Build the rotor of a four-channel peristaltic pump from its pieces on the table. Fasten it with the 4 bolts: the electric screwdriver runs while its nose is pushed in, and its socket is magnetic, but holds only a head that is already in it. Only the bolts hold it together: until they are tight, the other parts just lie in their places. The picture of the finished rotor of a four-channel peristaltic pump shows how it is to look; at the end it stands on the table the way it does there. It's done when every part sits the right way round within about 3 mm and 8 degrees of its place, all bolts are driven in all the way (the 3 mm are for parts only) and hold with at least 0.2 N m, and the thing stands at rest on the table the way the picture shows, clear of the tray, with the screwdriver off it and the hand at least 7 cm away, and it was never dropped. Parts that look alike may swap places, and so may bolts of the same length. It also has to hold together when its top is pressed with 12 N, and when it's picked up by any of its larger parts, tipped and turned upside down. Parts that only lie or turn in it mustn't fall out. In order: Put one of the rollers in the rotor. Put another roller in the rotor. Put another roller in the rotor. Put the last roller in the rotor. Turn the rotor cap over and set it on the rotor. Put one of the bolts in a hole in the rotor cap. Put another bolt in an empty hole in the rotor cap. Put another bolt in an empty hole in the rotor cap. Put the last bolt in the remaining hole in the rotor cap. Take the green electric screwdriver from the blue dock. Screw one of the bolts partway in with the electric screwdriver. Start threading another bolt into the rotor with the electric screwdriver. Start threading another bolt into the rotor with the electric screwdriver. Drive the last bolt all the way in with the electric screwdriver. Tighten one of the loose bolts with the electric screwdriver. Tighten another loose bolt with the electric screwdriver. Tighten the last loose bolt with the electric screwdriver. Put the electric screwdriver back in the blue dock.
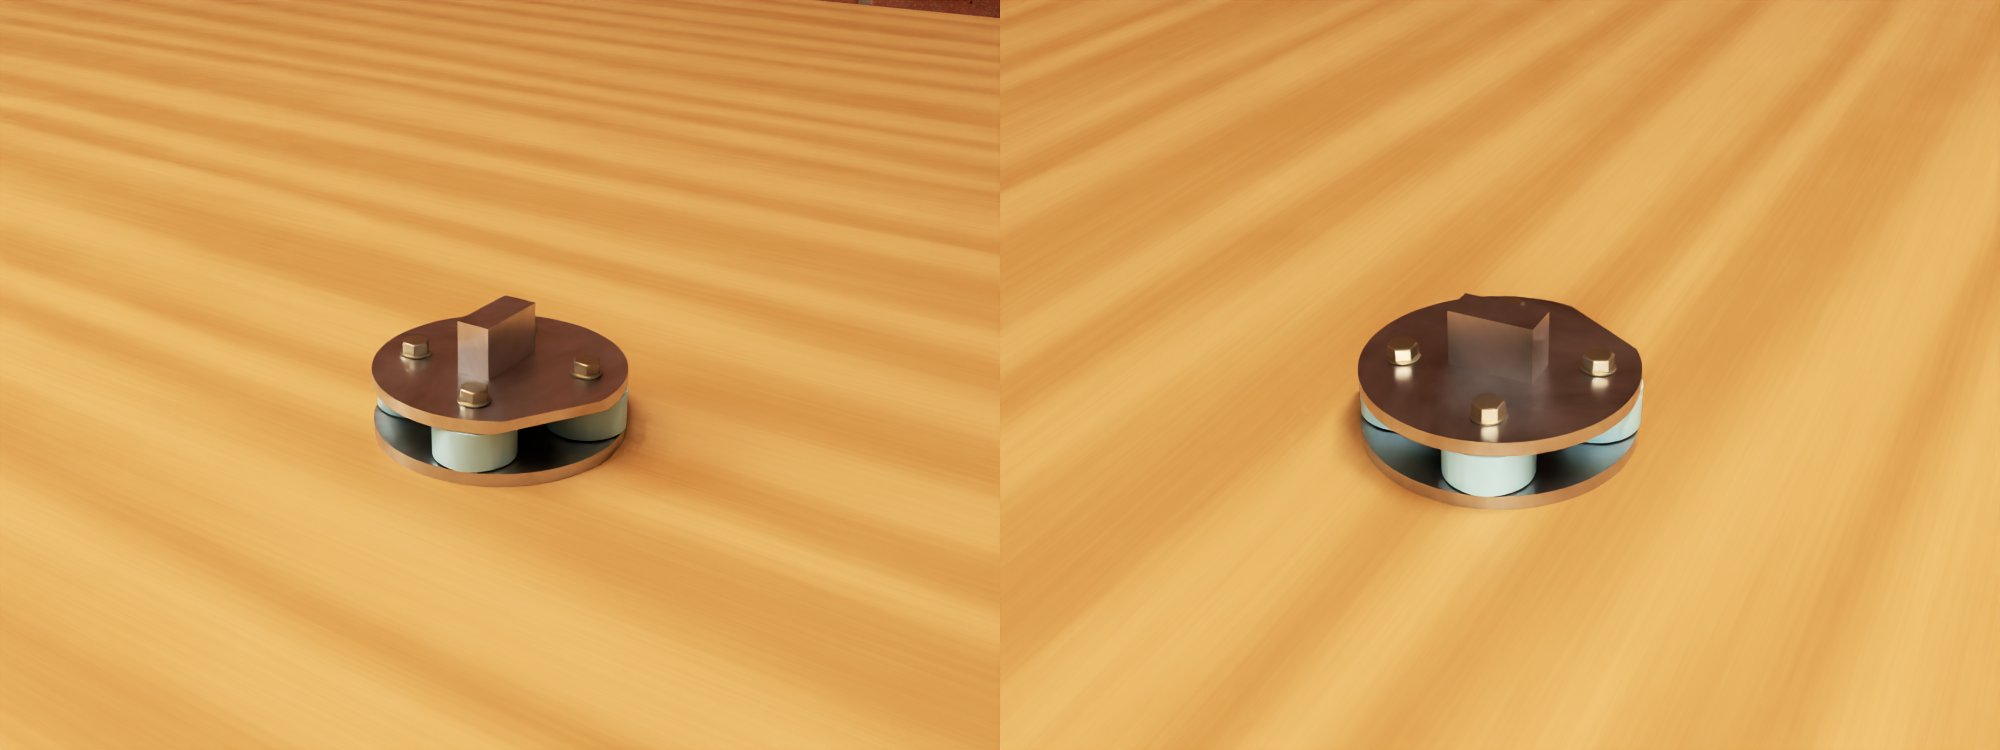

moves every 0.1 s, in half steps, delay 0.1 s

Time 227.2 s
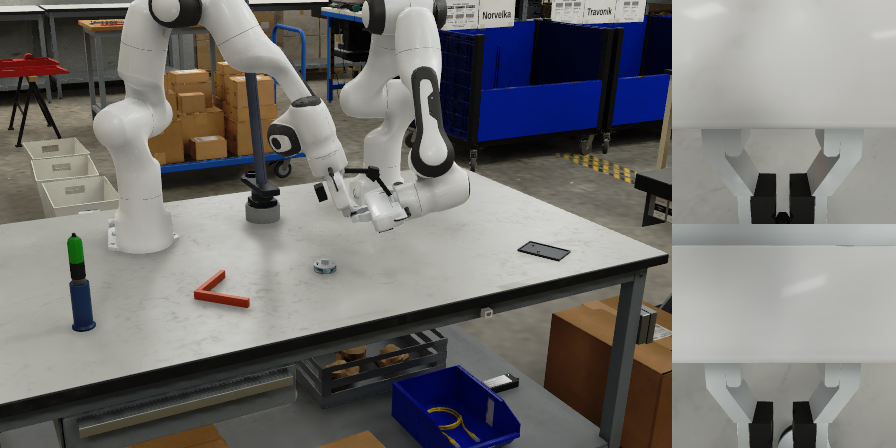C520 R508654693534594503509500400006e412533716 L512656694404526491491500600010e544541758

R498500499 L582494514488504489504
R494504494499494502500 L584500516482508483500
R490510490499488502500 L576506515479510478500
R488516489498478503500 L571508517476510474497
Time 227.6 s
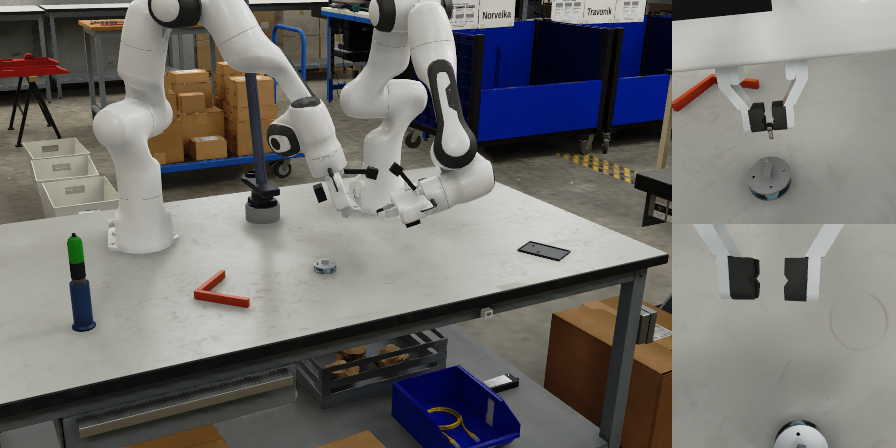C520 R508655692533594503512499401006e411533716 L529656697407535491495511599014e548539762

R490518490496472507500 L570510518476512474500
R492516490496468507500 L570510518476514474500e499490516
R491514492496466507500e506504494 L568512517476516474500
R491514492498464506500 L565512518476516474500
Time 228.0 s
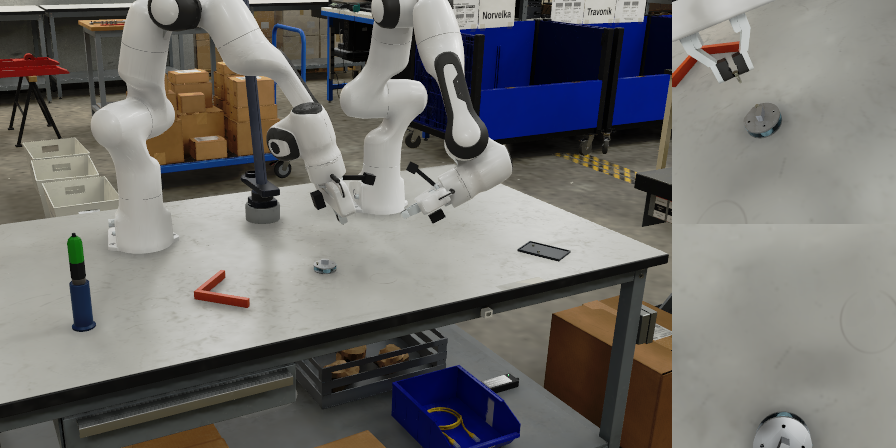C520 R505658690528596507534497406006e412534713 L544658701414550492507528596011e549536766

R494514494498464506500 L567514519479516474500
R491516492498466506500 L567514519479518474500
R490516493498466503500 L568512517479518474500
R491514492498466503500 L566512516481520475500
